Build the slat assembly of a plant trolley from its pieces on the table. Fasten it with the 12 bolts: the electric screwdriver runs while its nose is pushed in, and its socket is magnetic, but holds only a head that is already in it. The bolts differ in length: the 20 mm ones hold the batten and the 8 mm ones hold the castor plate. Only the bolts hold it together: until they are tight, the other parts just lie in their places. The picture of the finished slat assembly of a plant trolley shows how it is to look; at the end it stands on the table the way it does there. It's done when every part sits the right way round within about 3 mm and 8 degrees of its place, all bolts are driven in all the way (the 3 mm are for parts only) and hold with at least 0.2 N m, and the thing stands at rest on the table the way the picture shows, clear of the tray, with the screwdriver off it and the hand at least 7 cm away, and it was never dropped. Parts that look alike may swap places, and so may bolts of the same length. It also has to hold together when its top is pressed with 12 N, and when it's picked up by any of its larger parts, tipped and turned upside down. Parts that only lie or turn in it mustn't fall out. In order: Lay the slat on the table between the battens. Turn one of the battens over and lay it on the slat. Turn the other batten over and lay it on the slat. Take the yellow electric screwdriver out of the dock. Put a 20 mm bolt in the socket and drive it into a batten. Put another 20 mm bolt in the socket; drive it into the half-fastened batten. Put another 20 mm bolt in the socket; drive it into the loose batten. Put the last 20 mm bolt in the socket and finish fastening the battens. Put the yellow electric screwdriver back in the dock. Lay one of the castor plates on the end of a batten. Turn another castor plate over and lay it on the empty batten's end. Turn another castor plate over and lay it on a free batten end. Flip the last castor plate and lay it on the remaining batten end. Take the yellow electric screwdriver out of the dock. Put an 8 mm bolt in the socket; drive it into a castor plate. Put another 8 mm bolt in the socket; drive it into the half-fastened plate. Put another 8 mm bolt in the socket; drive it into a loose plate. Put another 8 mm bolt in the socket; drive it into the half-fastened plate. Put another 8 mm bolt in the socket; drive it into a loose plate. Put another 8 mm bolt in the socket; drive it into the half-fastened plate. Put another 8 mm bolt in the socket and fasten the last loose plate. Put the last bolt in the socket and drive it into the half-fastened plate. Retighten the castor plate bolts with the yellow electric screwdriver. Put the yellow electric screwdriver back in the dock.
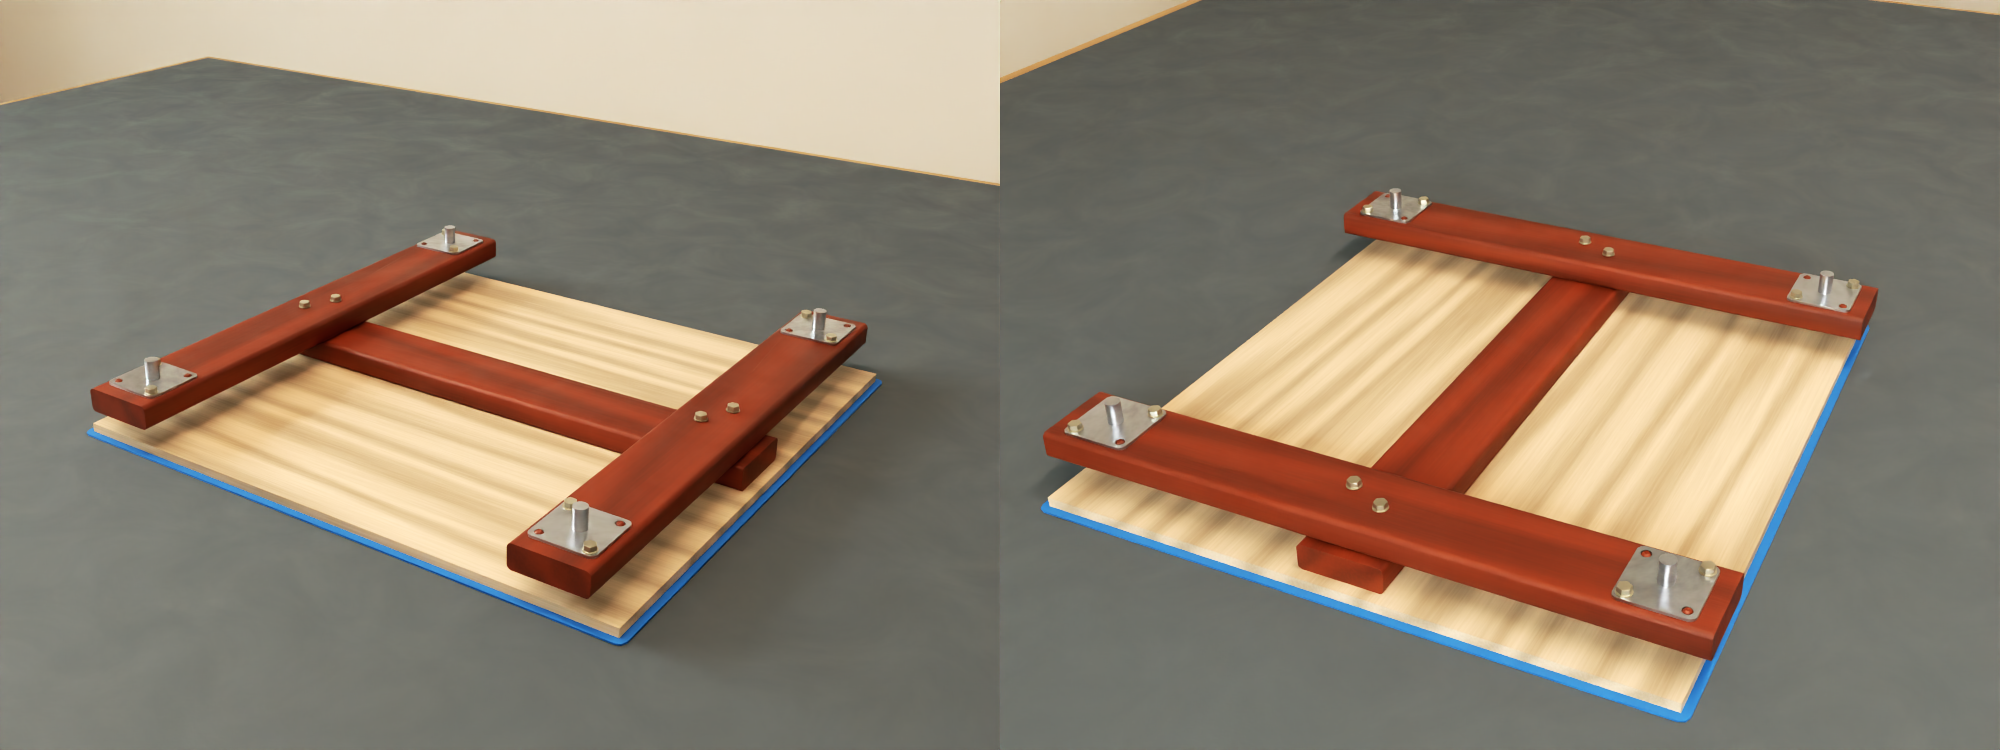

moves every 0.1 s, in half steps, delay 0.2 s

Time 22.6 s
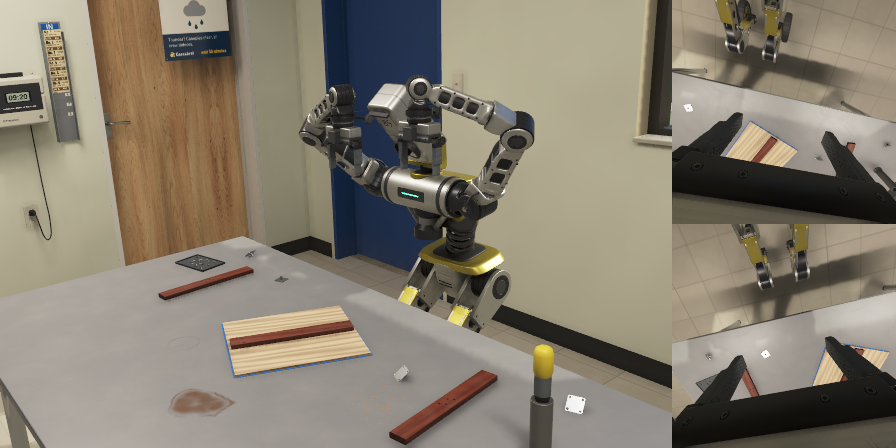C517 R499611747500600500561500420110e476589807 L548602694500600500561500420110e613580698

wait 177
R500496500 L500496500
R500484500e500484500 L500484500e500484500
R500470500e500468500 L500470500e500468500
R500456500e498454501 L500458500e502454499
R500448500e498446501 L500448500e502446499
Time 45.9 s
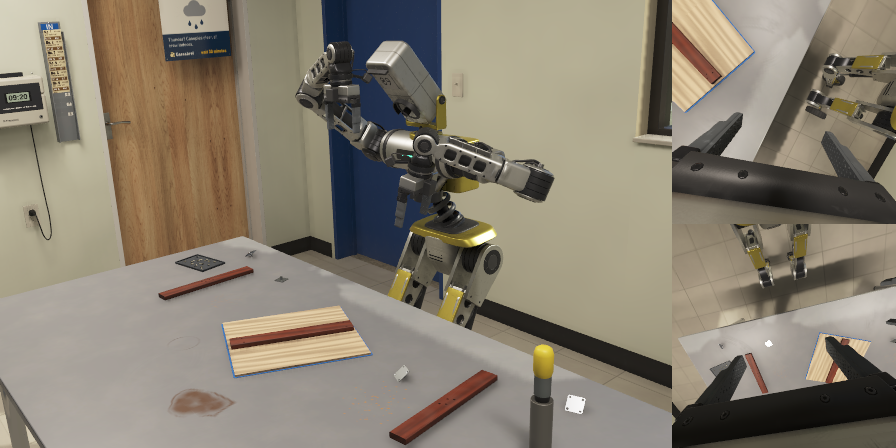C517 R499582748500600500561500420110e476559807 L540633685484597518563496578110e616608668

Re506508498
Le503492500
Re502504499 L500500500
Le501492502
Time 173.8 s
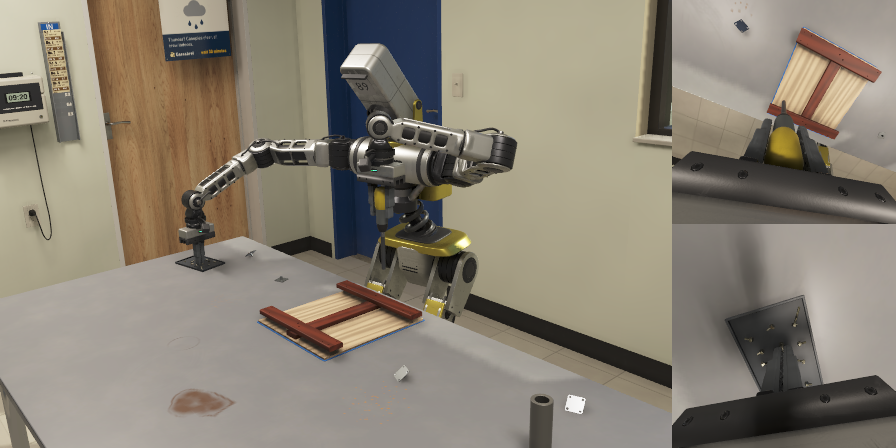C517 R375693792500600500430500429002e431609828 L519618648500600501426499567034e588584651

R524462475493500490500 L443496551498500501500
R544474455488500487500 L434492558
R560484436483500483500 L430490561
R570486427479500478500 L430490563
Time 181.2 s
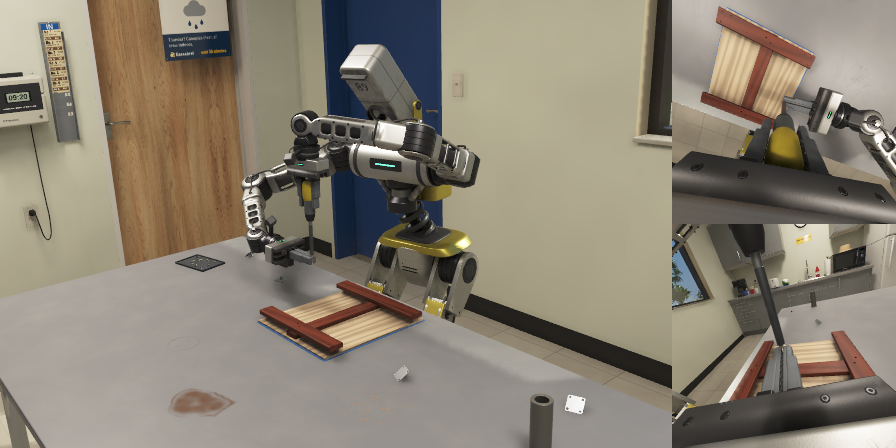C517 R474658687573509432432500427002e428631792 L474621687498600500426499567034e543577665

hold
hold
hold
hold
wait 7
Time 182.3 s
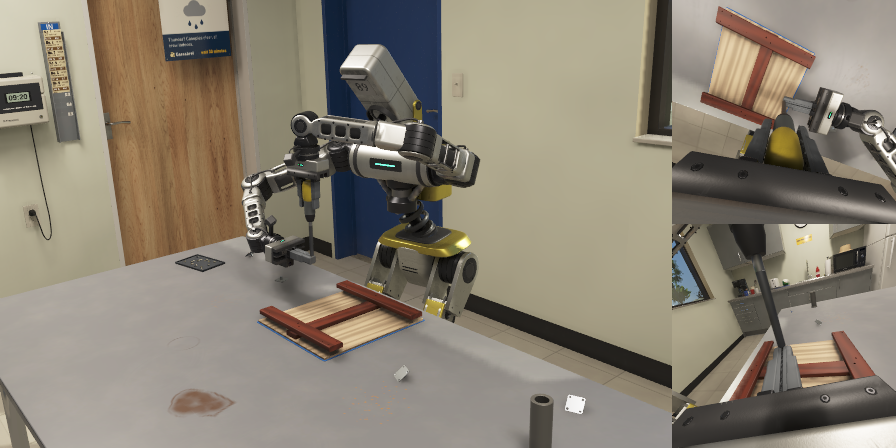C517 R474658687573509433432500426001e428631792 L474621687498600500426499567034e543577665

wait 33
L500502500
R500498500500500500514 L500498500
R500498500500500500510 L500496500
L500496500
hold
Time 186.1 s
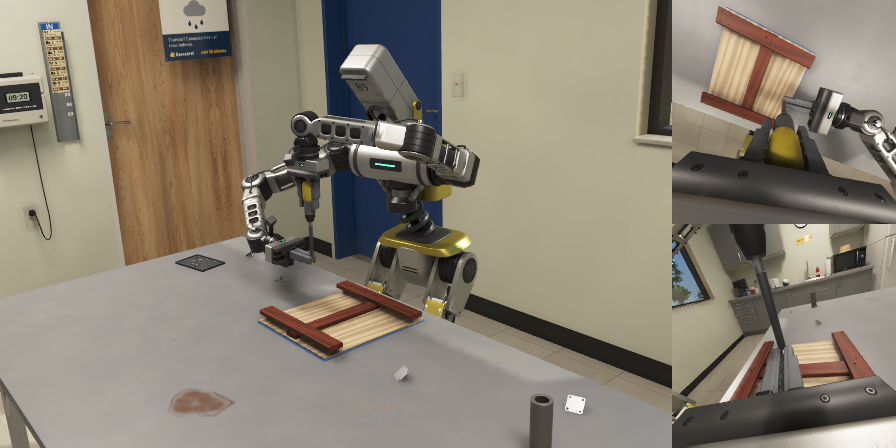C517 R474657686573508433432500426015e428631792 L474621687499600500426499567034e543577665

R496502505 L500496500
R488498511
R478498524503500500500
R465502537510500500500
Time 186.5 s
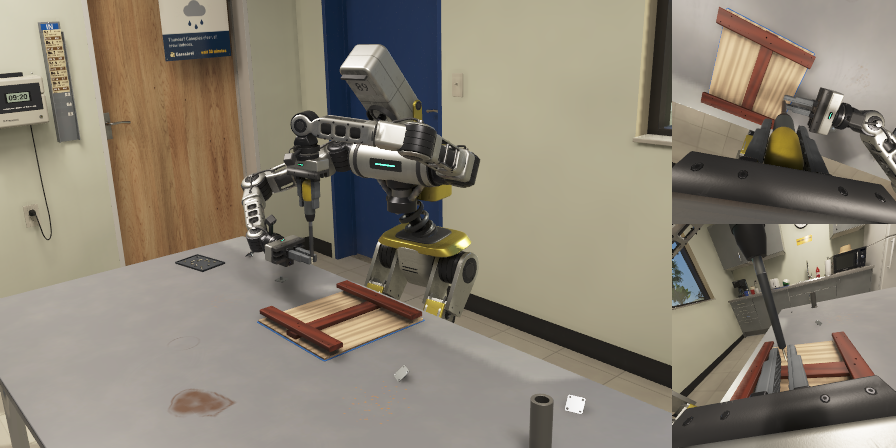C517 R474657687573508433432500426011e428631792 L474621687498600500426499567034e543577665

R453508551520502500500 L500498500
R441514565530504503500e490448551
R436520576537504503500 L503500500
R436522579540506503500 L514504502500496500500
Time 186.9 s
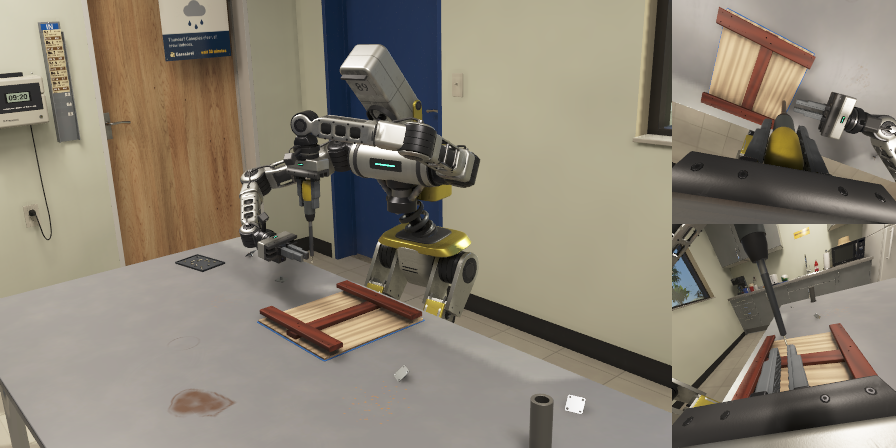C517 R467658694573514433432505427011e426627799 L474621687498600500426499567034e543577665

R438522577541508505500 L529510506500488500500
R438522577541508505500 L550516508500480500500
R438522577541510505500 L565522512499474498500
R434520575539512506500 L575528515499470498500
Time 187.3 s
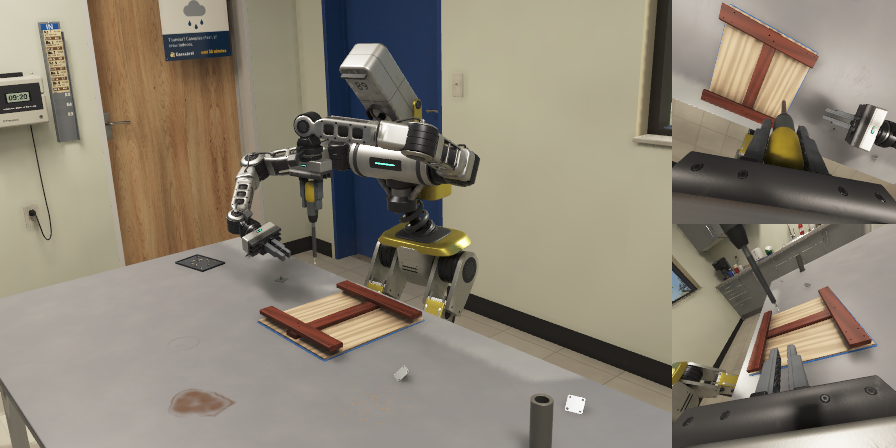C517 R453662711569534436428523435011e426616812 L477622687498600500423499564034e545577663

R434516575537514507500e511470539 L579532520502468499500
R432518579537514507500 L582534517502468499500
R432518579537516507500 L582534514502466499500
R429518579537518507500 L582532514500466497500
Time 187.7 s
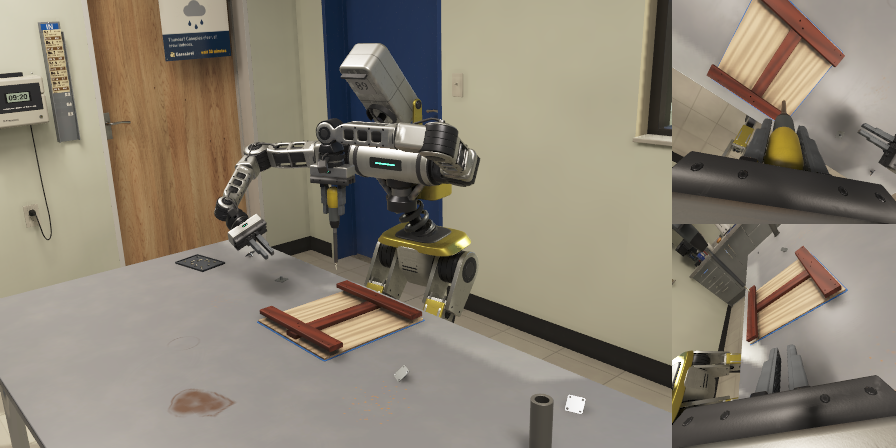C517 R439666727562554443422537450011e428610822 L492628690499600499411499546034e557576658

R430516578536518509500 L581532516499468498500e561502493
R432518579534518510500e513494528 L572534514500472500500
R434520580533520511500 L555534512502478499500
R433520578533522511500 L529528506502488499500
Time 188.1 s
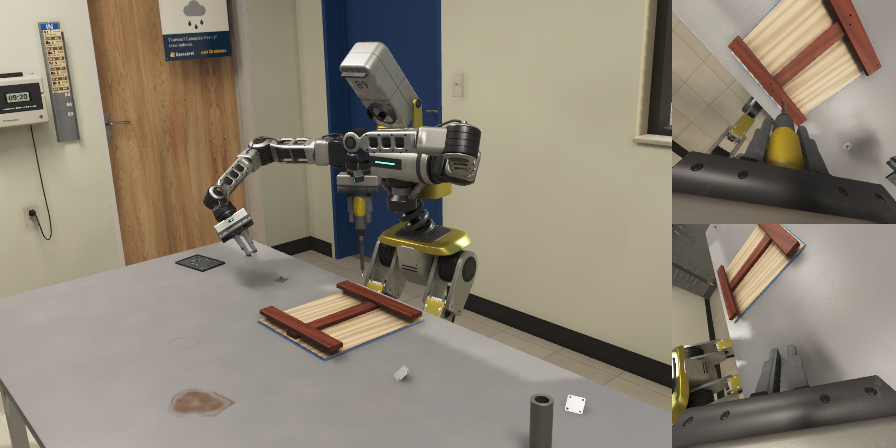C517 R425670744552571453414543472011e431608829 L509636694499600499403500523034e570577654

R432524579534522513500 L510524500499496498500
R432518579532524514500 L500510500
R434516580531524515500 L500502500500500500500
R434516580528524514500
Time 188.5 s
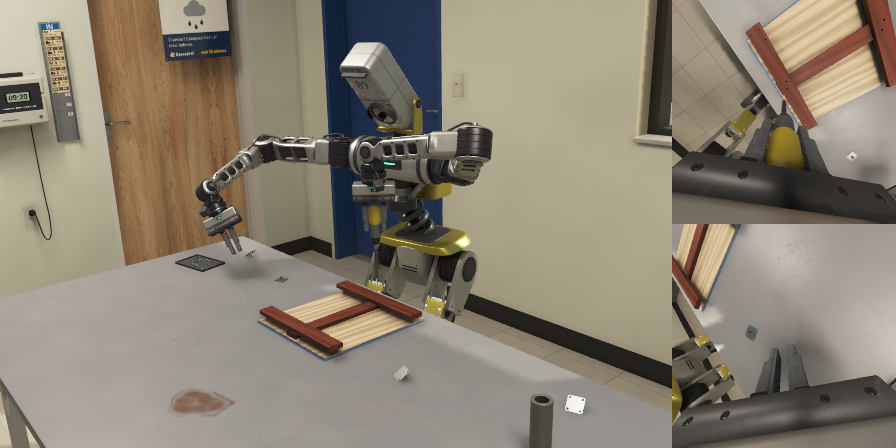C517 R410674761539585464408540496011e434607834 L517642695500600499401500513034e575579653

R433516578529526516500 L500498500
R432518579527526517500
R430516581526526518500
R430514581524526520500
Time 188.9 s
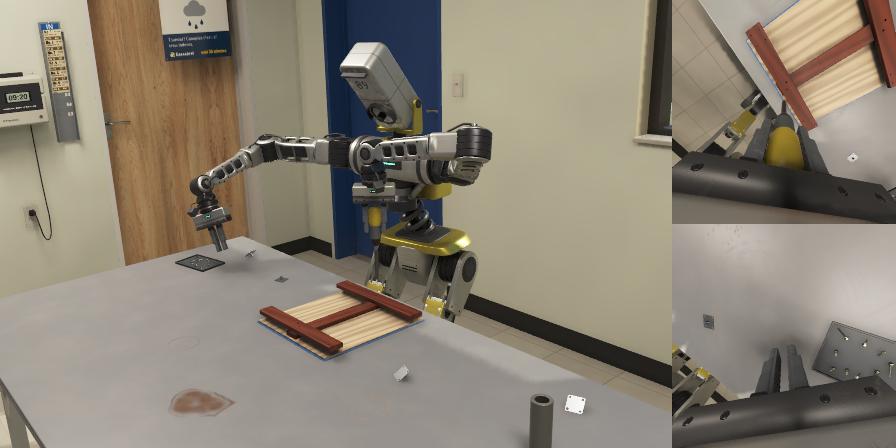C517 R396678778524595478406528521011e435607836 L517643695500600499401500513034e575579653

R435516577524526520500
R439522572521524519500
R451526558516520515500
R472528533509512509500
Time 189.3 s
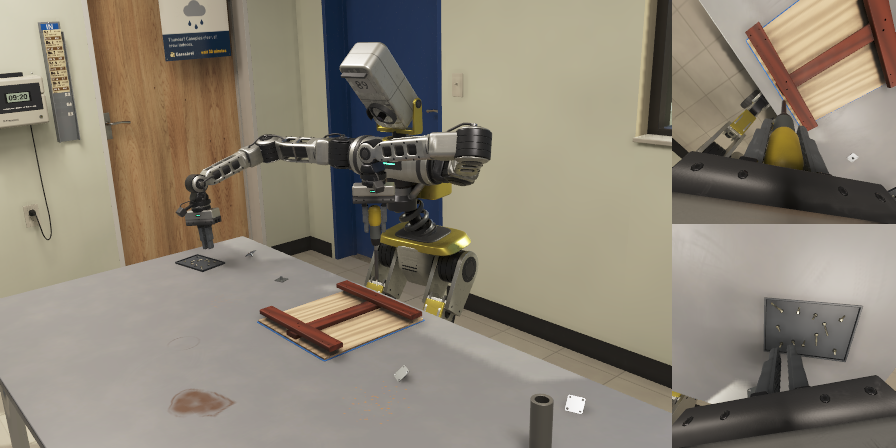C517 R382681795508599493410510543011e436607837 L517643695500600499401500513034e575579653

R491524511
hold
R500504500
hold
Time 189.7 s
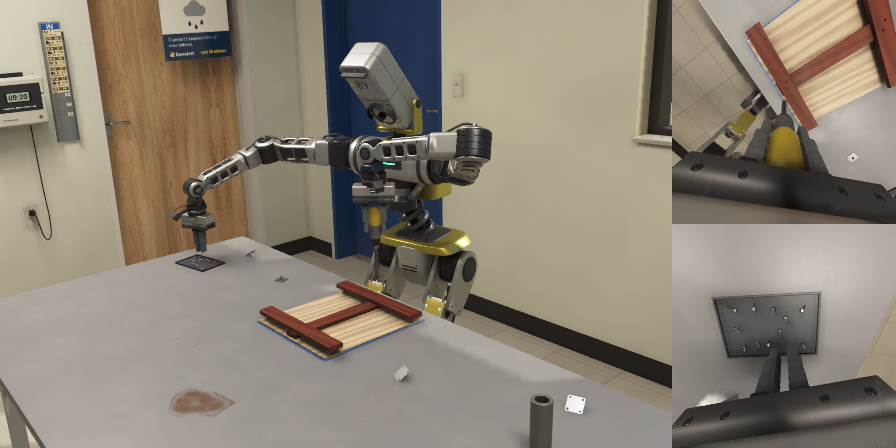C517 R375686803501600500414501552011e435608836 L517643695500600499401500513034e575579653

hold
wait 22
L500500493
L497504482
L496506474
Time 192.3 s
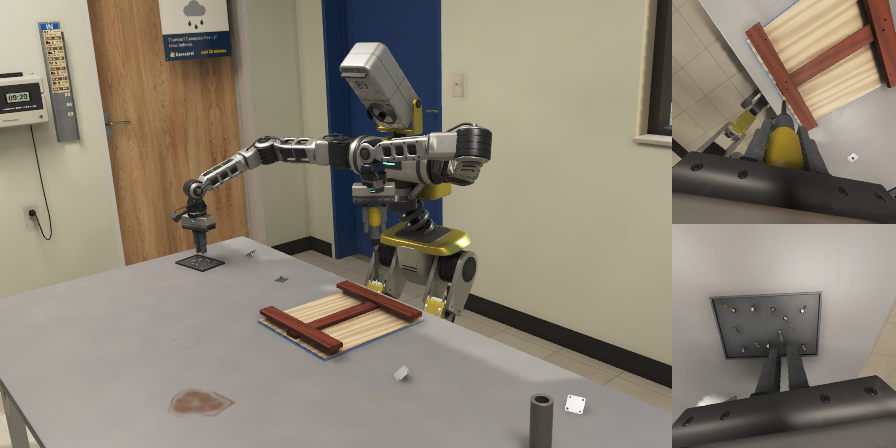C517 R375687803500600500414500551011e435608836 L517643695500600499401500513034e575579653

L494506472
L494508478
L495510486
L497510492
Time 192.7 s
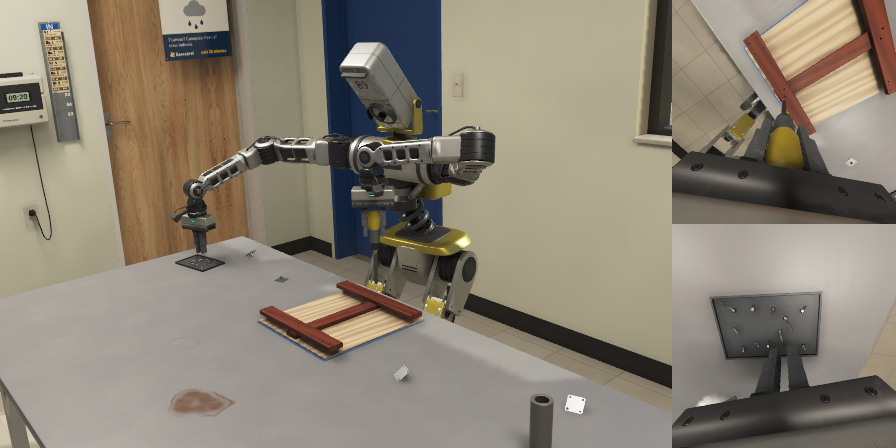C517 R375687803500600500414500551011e435608836 L516644690500600499401500513034e577581652

L498510497
L500508500
L500506500
L500506500
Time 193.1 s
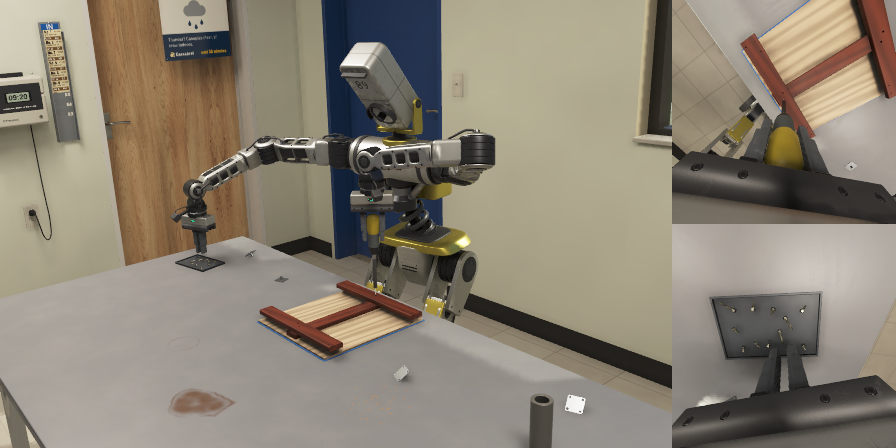C517 R375687803500600500414500551011e435608836 L515647688500600499401500513034e577582651

L500504500
L500502500
hold
hold
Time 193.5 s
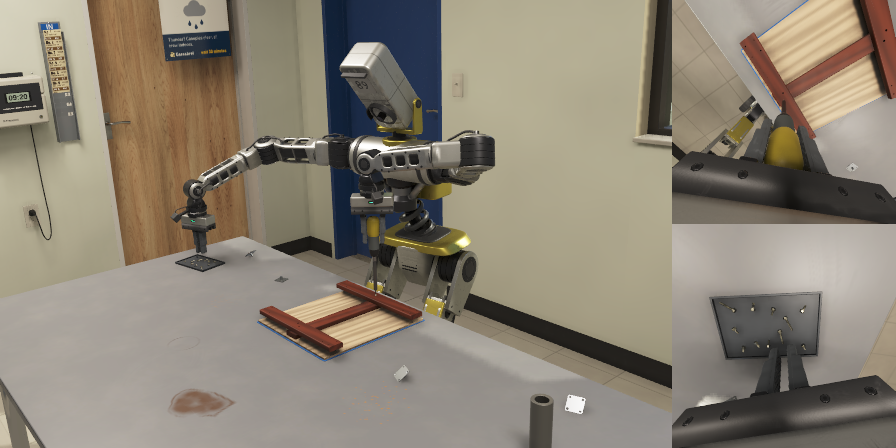C517 R375687803500600500414500551011e435608836 L515648688500600499401500513034e576583651

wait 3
L500502500
L500506500
L500508500
L500508500
L500508500
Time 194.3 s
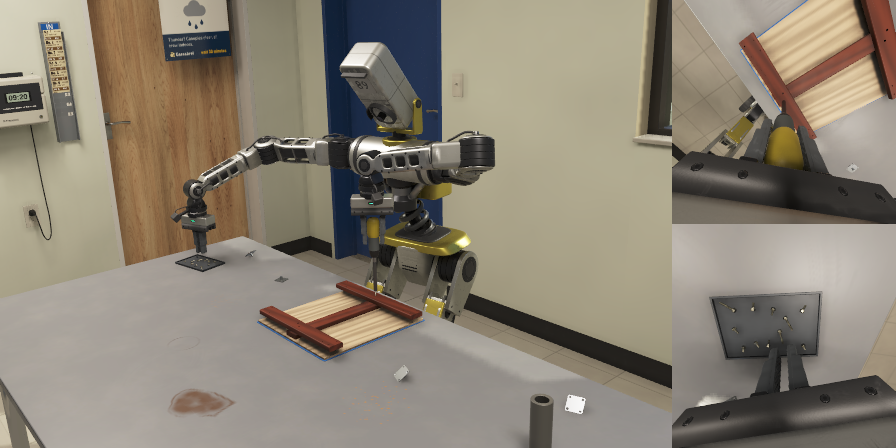C517 R375687803500600500414500551011e435608836 L515649688500600499401500513034e576584651

L500508500
L500510500
L500510500
L500508500
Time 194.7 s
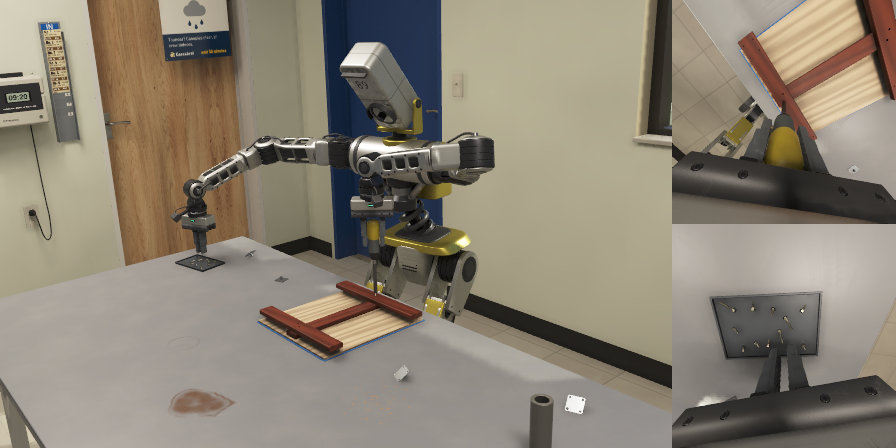C517 R375687803500600500414500551011e435608836 L515650688500600499401500513034e576584651

L502508499
hold
hold
L503506500
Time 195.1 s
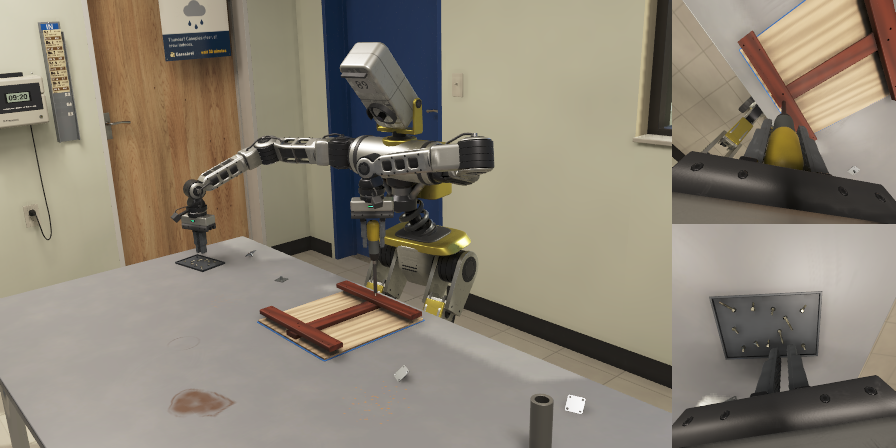C517 R375687804500600500414500551011e435608836 L515651688500600499401500513034e576585650

hold
L501506502
L501506502
hold
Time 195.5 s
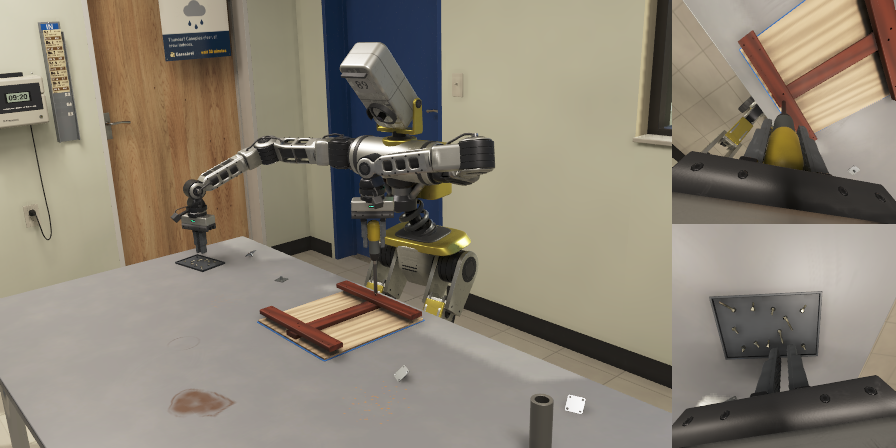C517 R375687804500600500414500551011e435608836 L515651688499600499401499513034e576585650

hold
L500506497
hold
hold
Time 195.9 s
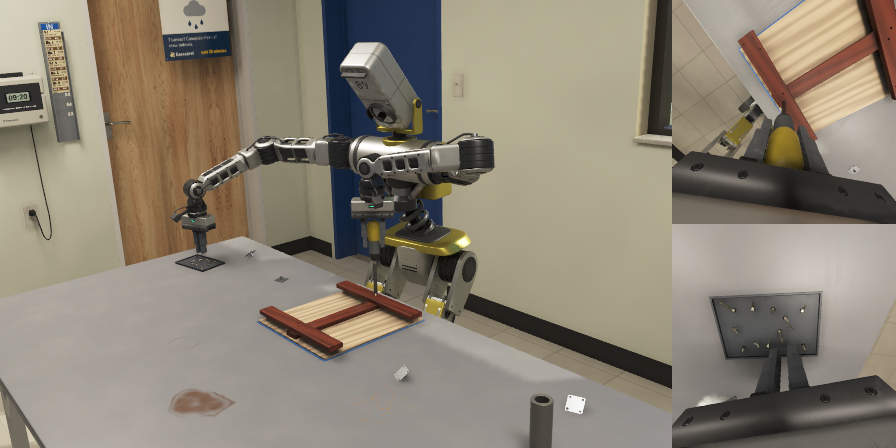C517 R375687803500600500414500551011e435608836 L516651688500600499401500513034e576585650

hold
hold
hold
R499502496500500500503
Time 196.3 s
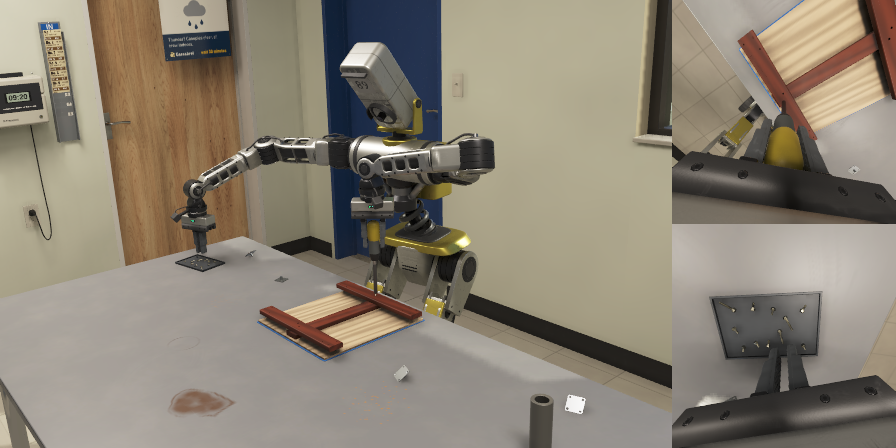C517 R375687803500600500414500551011e435608836 L516651688500600500401500513034e576585650

R497510492 L500506500
R495516489500502500495
R492520489
R493520490
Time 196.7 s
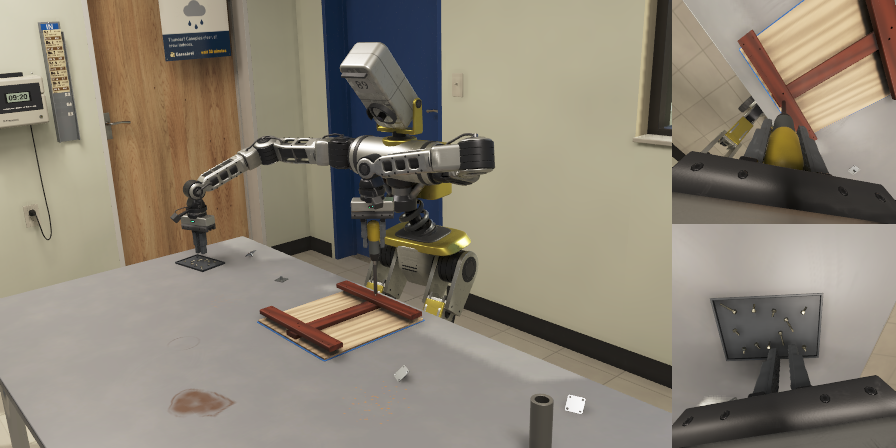C517 R374688803500600500414500551014e434608835 L516651688500600499401500513034e576585650

R498518494 L502506499
R499514498
R500510500
R500508500
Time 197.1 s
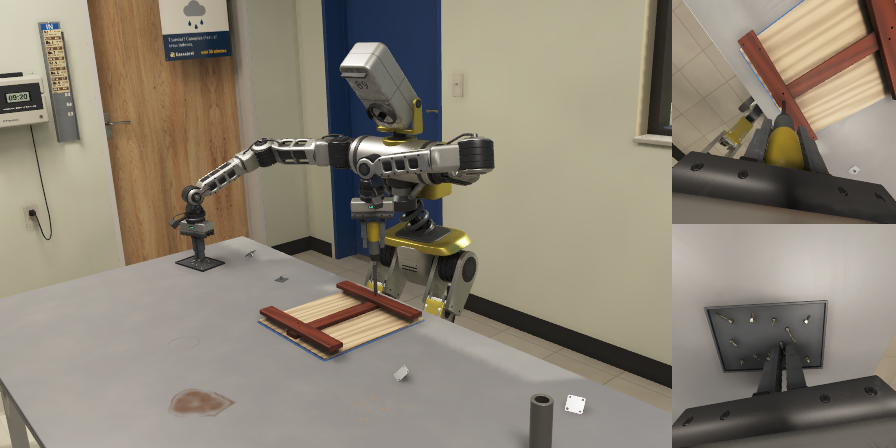C517 R373692801500600500415500552008e432609832 L515651688500600499401500513034e576585650

L500508500
hold
R500502500 L500508497
hold
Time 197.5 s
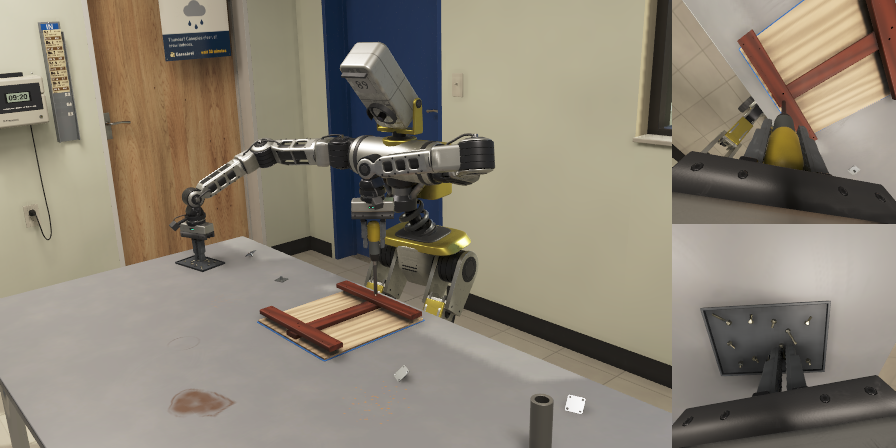C517 R373693801500600500415500552008e432610831 L516651688500600499401500513034e576585650

hold
hold
hold
hold
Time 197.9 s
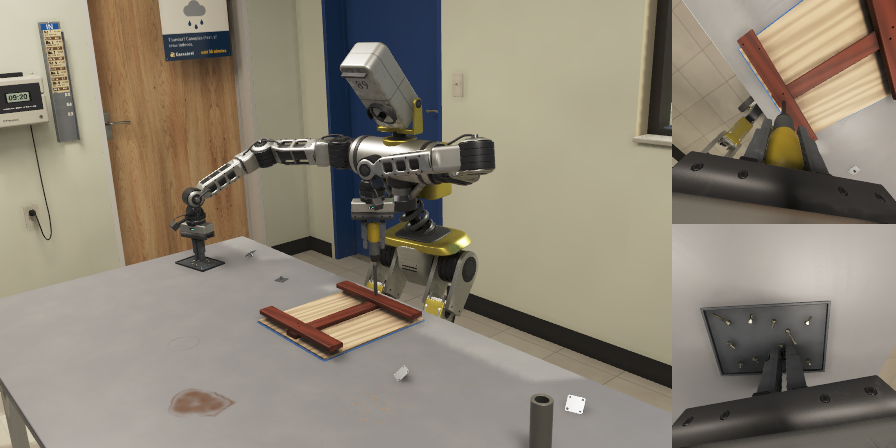C517 R373693801500600500415500552008e432610831 L516652688500600500401500513034e576585650

L500508500
hold
hold
hold
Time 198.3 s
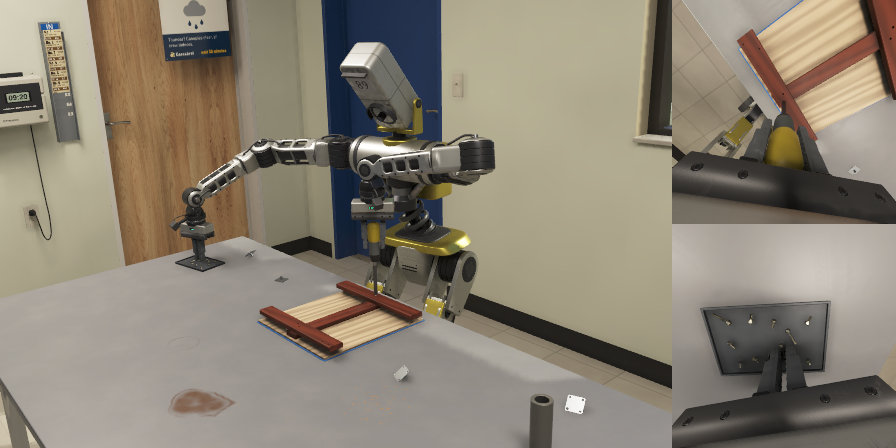C517 R373693801500600500415500552008e432610831 L516652688500600500401500513034e576585650

hold
L500506497
hold
hold
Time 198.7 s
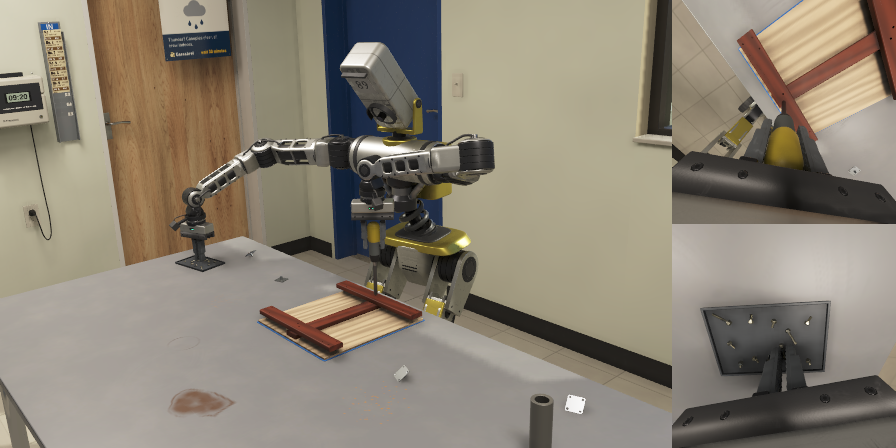C517 R373693801500600500415500552008e432610831 L516652688500600500401500513034e576585650

hold
hold
hold
hold
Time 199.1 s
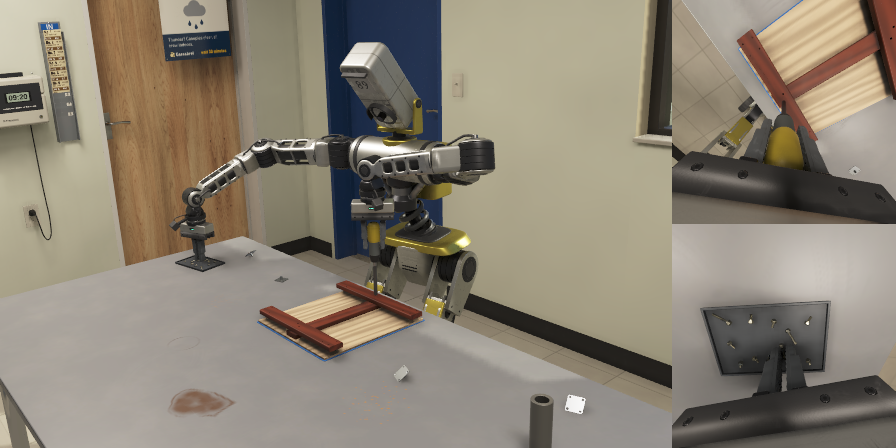C517 R373693801500600500415500552008e432610831 L516652688500600500401500513034e576585650

hold
hold
hold
hold
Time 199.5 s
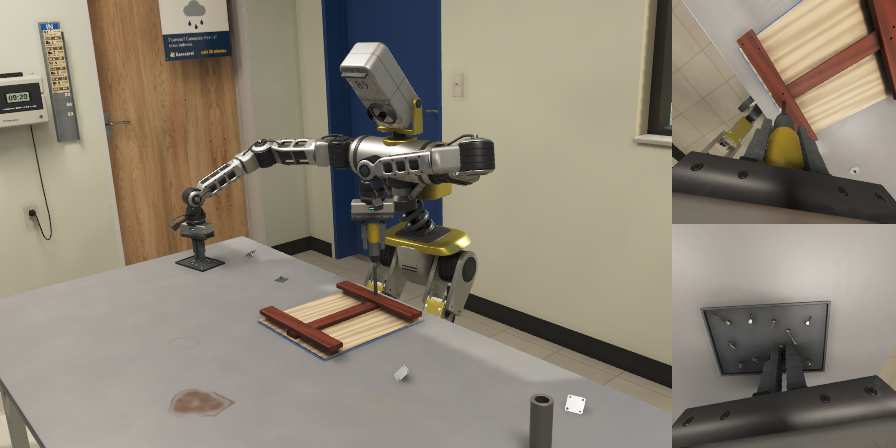C517 R373693801500600500415500552008e432610831 L516652688500600500401500513034e576585650

R500502500500500500503
R500502500500500500503
R498502501500500500496
hold
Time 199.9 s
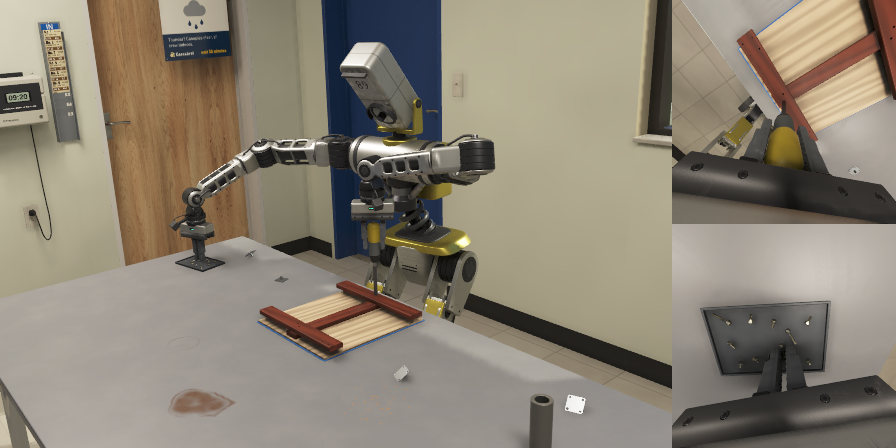C517 R374693801500600500415500552011e432610831 L516652688500600500401500513034e576585650

hold
hold
hold
hold
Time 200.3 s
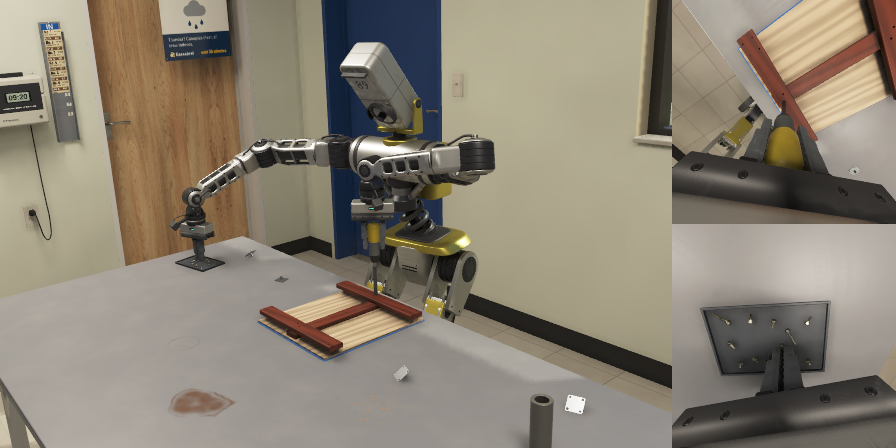C517 R373693801500600500415500552003e432610831 L516652688500600500401500513034e576585650

R500502500500500500495 L500506500
hold
L500508500
hold
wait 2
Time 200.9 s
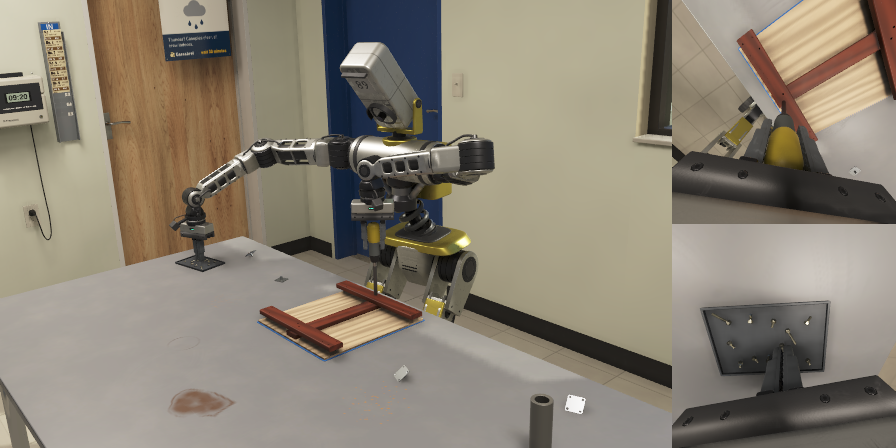C517 R373693801500600500415500552002e432610831 L516652688500600500401500513034e576585650

L499508498
hold
hold
hold
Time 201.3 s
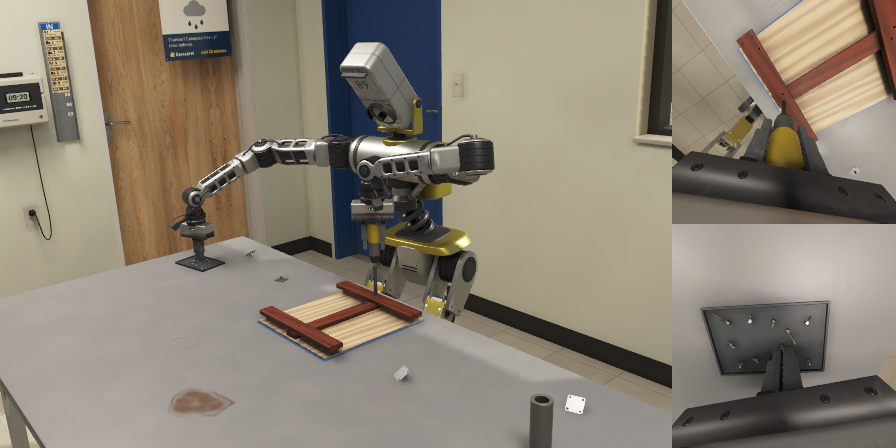C517 R373693801500600500415500552002e432610831 L515653688500600500401500513034e576586650

hold
hold
hold
hold
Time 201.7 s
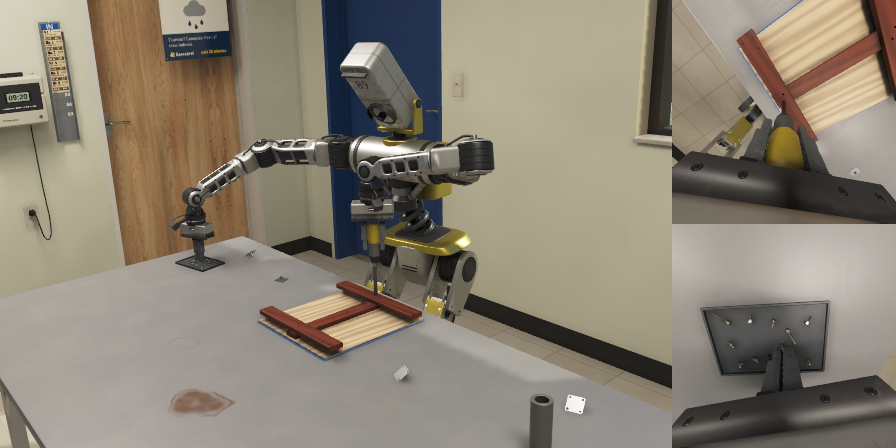C517 R373693801500600500415500552002e432610831 L515653688500600500401500512034e575586650

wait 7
R500496500 L502502499
R502484499 L502494499
R506470491499498498500 L502490499
R516460481498494497500 L502488499
R531464465491488491500 L500482500
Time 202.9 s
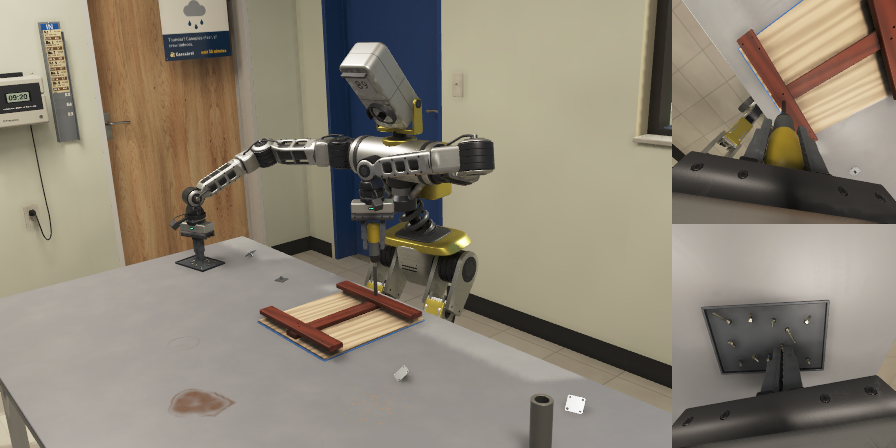C517 R374692801500600500415500552002e433609832 L516652688500600500401500513034e576585650

R552474445485482486500 L500482500
R564482429480476483500 L498474501
R570482422478474479500 L497458502500502500500
R570482419476474480500 L481448501500508500500
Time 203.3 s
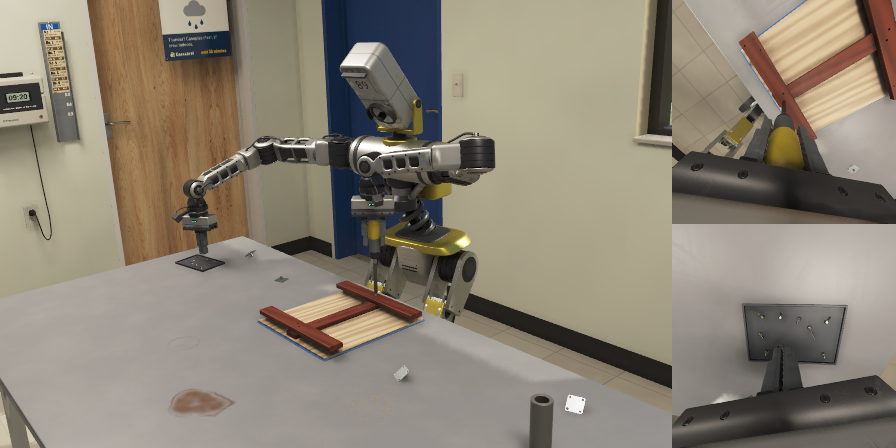C517 R380685794506600494411508545002e434608835 L516649688500600499401500513034e576584651

R569484418474474482500 L458446501500518500500e468472514
R569484418473474483500 L438446500500528500500
R569480418471474484500 L428444500500532500500
R570478419469474485500 L424444501500532500500
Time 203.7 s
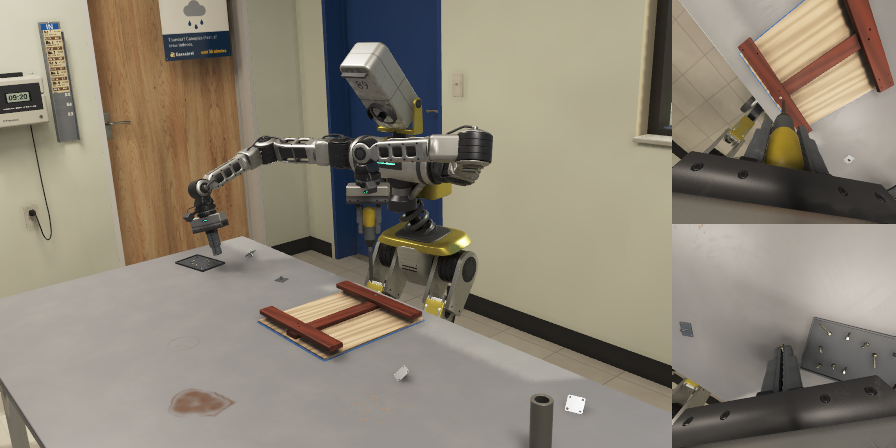C517 R395681777522596480407526524002e434608834 L511640688500600499402500519034e574580652

R571480421469476485500e492496486 L420444502500534500500
R572482423469476488500 L419446504498534501500
R574484421469478488500 L420446506500534503500
R576482420467478489500 L425448505501532502500
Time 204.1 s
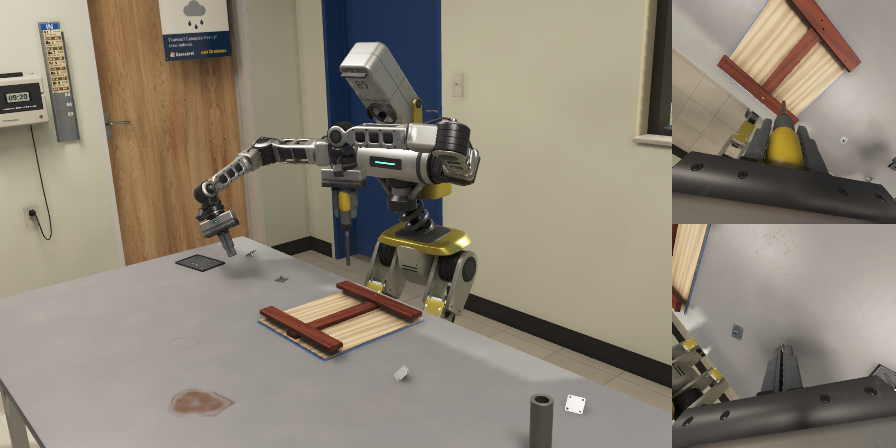C517 R410677759537586466408539499002e433608832 L495628688500600499409500542034e560575657

R572480418466478490500 L431450503500530500500
R572480418466480490500 L447470502498524501500
R570480419466482490500e486508468 L470498500498514501500
R571480421464482491500 L489514498
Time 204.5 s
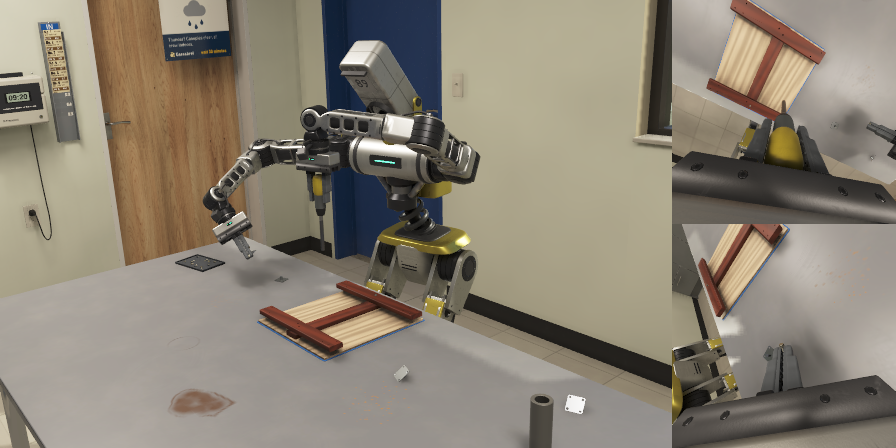C517 R426673742550574454413543474002e431610828 L479617689500600500422500563034e546572664

R568478423463484493500
R569478425463486493500
R569478425461486494500
R568478423461488494500e491528454
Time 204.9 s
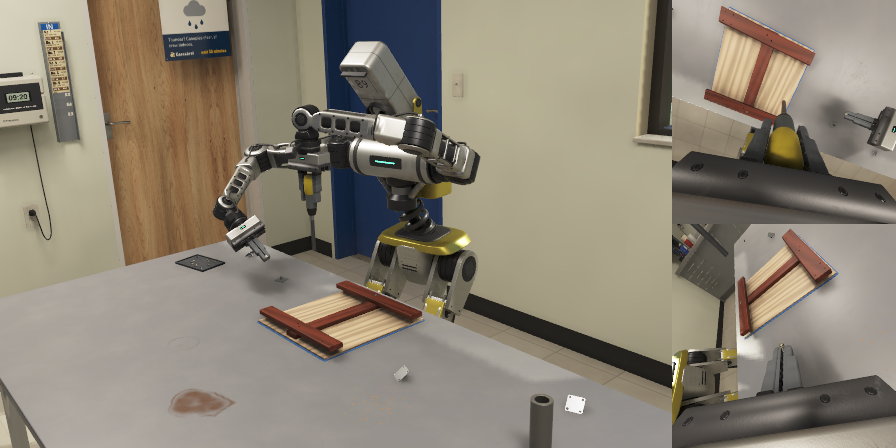C517 R441669725561557445421538452002e428613820 L475617689499600499426500567034e543573666

R565476423461490494500
R567476422460490497500 L500498500
R570478422460492497500
R567480426462494495500
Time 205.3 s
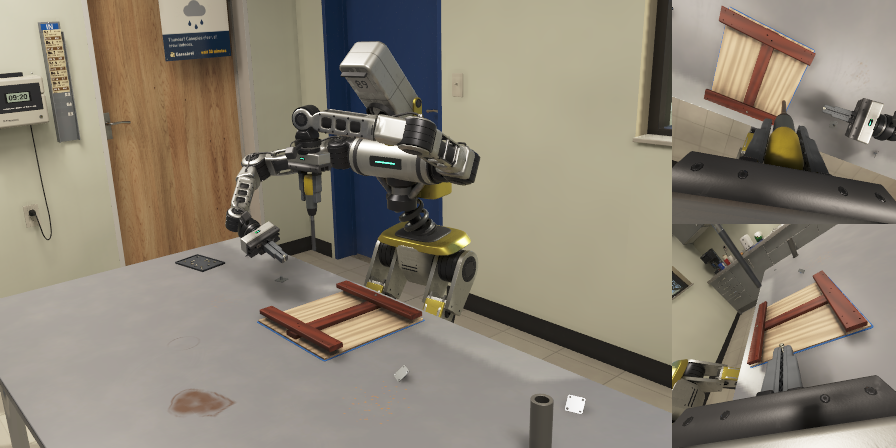C517 R455664709569537437428525436002e426619811 L475617689499600499426500567034e543574666

R563480430462496495500
R551482441468498496500
R535486460479498498500
R516492478489500498500e505512479
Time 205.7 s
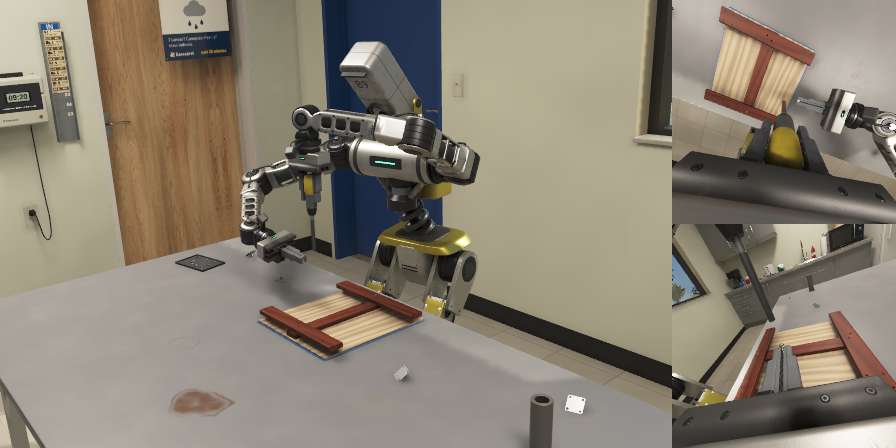C517 R469659693573516434432508427002e428631799 L475617689499600499426500567034e543574666

R507498493494500499500
R502500499
hold
hold
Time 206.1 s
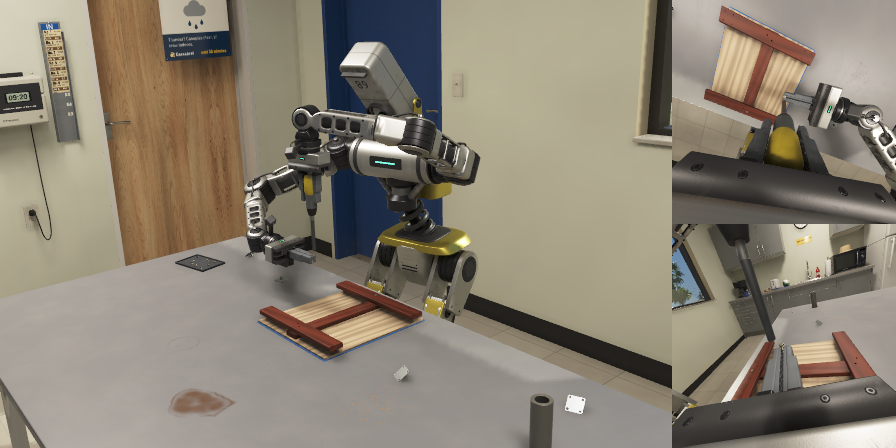C517 R474658687574508433432500426002e430635794 L475617689499600499426500567034e543574666

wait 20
L499500498
L495504494
L491508487
L492508489
